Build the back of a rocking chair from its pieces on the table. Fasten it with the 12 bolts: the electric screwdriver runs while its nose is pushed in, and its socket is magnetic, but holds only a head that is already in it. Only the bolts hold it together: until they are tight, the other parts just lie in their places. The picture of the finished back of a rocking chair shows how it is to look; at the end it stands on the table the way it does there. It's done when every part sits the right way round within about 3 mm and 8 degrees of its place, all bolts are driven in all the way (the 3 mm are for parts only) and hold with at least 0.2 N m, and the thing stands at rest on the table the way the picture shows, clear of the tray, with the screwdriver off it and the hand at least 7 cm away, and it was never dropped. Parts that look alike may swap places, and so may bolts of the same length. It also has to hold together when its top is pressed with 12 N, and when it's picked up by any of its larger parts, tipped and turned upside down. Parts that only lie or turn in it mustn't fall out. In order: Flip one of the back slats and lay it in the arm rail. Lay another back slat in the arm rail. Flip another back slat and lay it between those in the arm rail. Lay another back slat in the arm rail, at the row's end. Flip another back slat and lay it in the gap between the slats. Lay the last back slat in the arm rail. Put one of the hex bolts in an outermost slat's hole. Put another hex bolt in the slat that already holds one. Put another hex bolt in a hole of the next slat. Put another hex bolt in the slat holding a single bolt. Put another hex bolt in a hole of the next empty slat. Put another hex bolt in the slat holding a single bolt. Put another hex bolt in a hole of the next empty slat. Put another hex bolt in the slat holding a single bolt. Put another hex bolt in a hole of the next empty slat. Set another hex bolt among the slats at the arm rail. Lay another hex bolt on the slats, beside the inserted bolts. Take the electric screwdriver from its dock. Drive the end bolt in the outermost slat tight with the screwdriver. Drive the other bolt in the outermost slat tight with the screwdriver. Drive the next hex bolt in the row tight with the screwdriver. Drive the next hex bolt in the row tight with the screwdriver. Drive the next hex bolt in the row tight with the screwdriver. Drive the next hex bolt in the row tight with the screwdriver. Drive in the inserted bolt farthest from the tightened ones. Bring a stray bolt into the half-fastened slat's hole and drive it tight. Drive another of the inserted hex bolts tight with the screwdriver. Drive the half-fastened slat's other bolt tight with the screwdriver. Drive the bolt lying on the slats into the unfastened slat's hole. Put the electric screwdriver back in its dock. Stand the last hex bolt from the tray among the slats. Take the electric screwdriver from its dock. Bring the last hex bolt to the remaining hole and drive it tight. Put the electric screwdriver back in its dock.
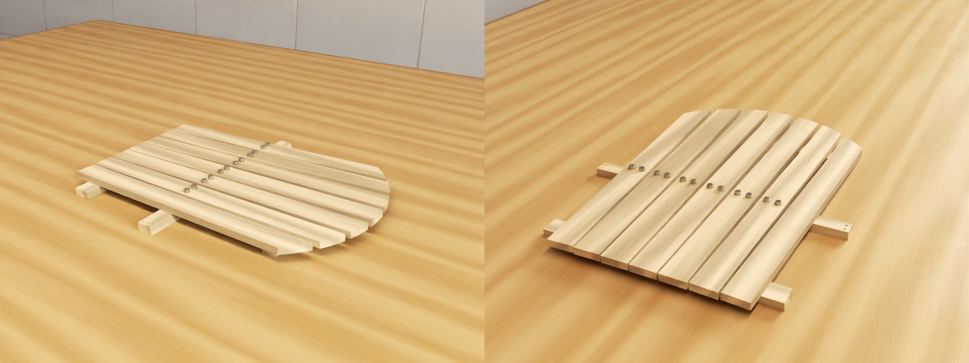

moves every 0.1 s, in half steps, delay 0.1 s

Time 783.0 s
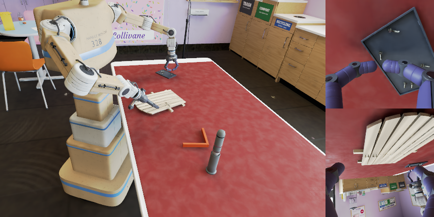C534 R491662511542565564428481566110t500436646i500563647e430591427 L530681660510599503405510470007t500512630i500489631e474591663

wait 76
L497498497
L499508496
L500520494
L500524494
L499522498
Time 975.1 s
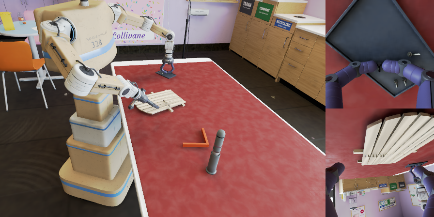C534 R491662511542565564428481566110t500436646i500563647e430591426 L521688664500600500401500488007t500512630i500489631e475592663

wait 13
L498496500
hold
hold
hold
hold
hold
hold
hold
hold
hold
hold
L499496498
hold
hold
hold
hold
hold
hold
L496496501
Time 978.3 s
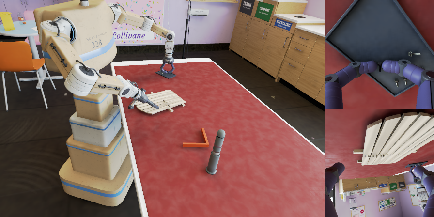C534 R491662511542565564428481566110t500436646i500563647e430591426 L521688664500600500401500488007t500512630i500489631e475592663

hold
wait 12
Lt500497500i500504500
Lt500495500i500505500
Li500506500
Lt500500499i500501499
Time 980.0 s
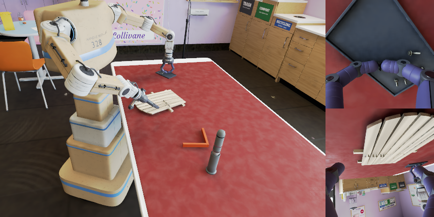C534 R491662511542565564428481566110t500436646i500563647e430591426 L521688665500600500401500488004t500510630i500490631e475592663

Lt500499498i500504497
Li500503497
Lt500497499i500504498
hold
hold
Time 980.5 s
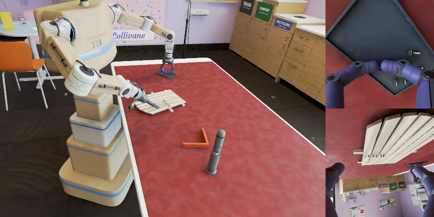C534 R491662511542565564428481566110t500436646i500563647e430591426 L521688665500600500401500488001t500509630i500492631e475592663

hold
hold
hold
L497492497t500497498i500506497
L497480497t500496497i500508496
L496470499
